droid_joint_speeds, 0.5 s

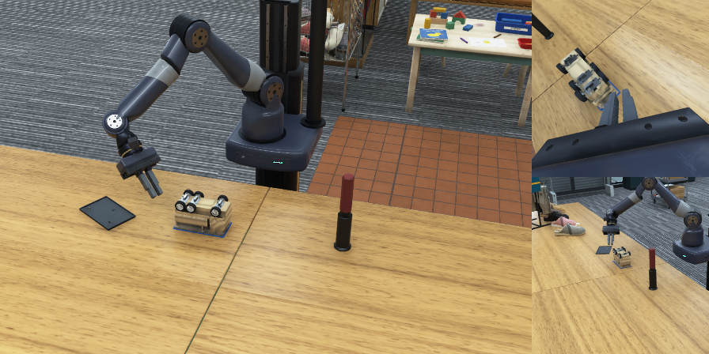R joints 34 53 70 50 71 -117, 587 -161 107, 35 63 -69, 87 -50 -1, 10. Torso joints 430. Base. Camera 2003 548 1120, -82 -23 -53, -27 96 1

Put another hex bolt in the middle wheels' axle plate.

[-0.19, -0.11, 0.01, -0.87, -0.75, 1.77, 0.91, 0.000, 0.000, 0.000, 0.000]
